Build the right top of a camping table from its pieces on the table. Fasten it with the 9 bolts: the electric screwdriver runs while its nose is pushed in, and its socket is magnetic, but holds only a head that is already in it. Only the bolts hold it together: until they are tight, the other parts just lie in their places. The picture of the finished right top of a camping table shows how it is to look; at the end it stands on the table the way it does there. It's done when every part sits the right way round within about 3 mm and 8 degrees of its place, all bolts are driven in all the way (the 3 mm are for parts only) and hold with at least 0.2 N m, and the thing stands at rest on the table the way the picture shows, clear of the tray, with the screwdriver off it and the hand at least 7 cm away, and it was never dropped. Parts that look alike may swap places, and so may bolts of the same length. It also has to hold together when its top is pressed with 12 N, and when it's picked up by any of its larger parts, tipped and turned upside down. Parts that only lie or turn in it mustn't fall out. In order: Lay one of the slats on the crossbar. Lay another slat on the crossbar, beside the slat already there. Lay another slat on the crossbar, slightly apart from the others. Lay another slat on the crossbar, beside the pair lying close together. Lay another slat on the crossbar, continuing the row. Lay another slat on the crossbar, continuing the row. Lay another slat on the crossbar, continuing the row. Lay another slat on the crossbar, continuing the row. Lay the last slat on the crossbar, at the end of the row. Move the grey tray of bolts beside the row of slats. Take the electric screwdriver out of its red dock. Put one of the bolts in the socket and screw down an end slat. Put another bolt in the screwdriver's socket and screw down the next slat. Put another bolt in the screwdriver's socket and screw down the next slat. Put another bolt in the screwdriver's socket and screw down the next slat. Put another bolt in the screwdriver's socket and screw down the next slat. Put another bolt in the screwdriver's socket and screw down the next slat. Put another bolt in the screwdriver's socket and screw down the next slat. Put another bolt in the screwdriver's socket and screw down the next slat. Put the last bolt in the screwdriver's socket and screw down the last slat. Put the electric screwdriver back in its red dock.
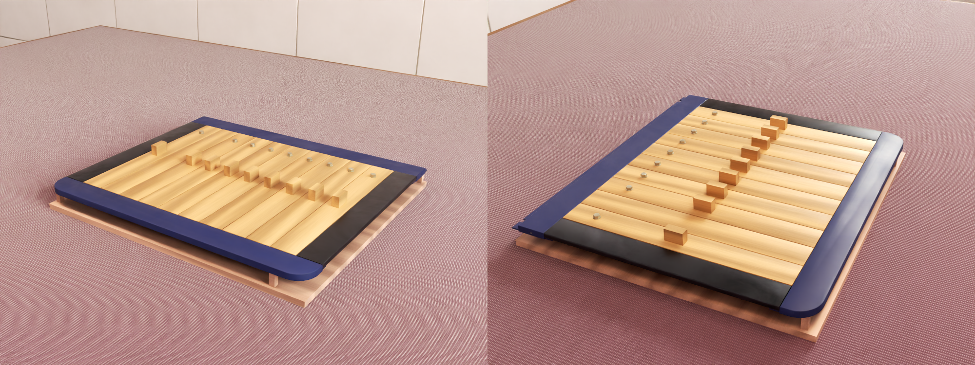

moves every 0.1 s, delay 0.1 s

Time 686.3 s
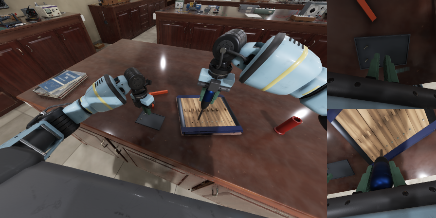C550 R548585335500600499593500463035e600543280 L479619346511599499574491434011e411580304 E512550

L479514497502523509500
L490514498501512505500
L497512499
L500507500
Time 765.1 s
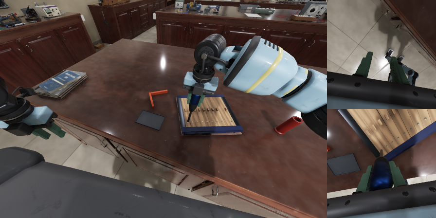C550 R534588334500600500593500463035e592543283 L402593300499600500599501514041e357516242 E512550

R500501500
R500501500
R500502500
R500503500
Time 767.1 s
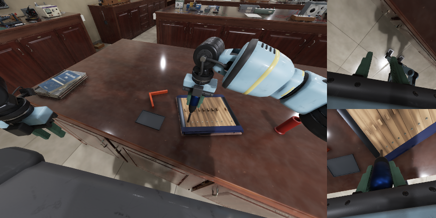C550 R534590334500600500593500463035e592544284 L402593300499600500599501514041e357516242 E512550

hold
hold
hold
R500505500
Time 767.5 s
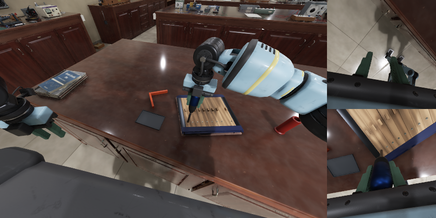C550 R534590334500600500593500463035e592544284 L402593300499600500599501514041e357516242 E512550

hold
hold
hold
hold
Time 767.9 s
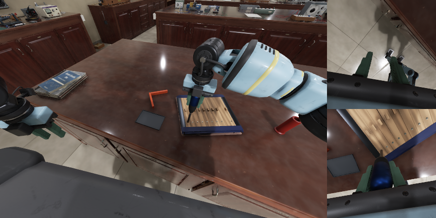C550 R534590334500600500593500463035e592544284 L402593300499600500599501514041e357516242 E512550

hold
hold
R500505500
hold
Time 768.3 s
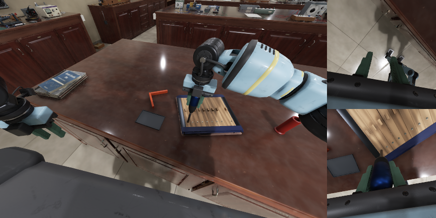C550 R534590334500600500593500463035e592544284 L402593300499600500599501514041e357516242 E512550

hold
hold
R500505500
hold
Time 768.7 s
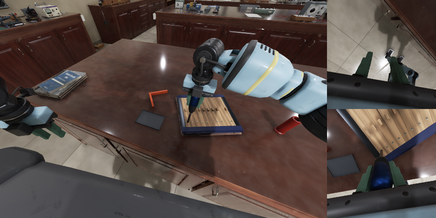C550 R534590334500600500593500463035e592544284 L402593300499600500599501514041e357516242 E512550

hold
hold
hold
R500505500
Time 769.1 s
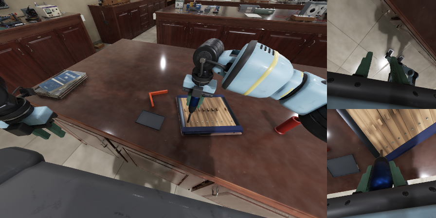C550 R534591334500600500593500463035e592544284 L402593300499600500599501514041e357516242 E512550

hold
hold
hold
hold
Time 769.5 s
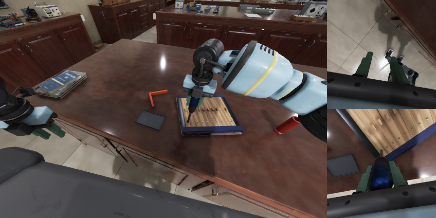C550 R534591334500600500593500463035e592544284 L402593300499600500599501514041e357516242 E512550

hold
hold
hold
hold
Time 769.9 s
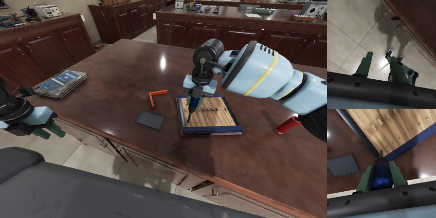C550 R534591334500600500593500463035e592544284 L402593300499600500599501514041e357516242 E512550

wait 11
R500503500
R500501500
R500499500
R500498500500498500500
R500498500500497500500
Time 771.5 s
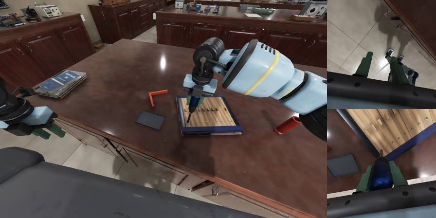C550 R534590334500600500593500463035e592544283 L402593300499600500599501514041e357516242 E512550

R500496500500497500500
R500495500500498500500
R500494500
R500496500500499500500
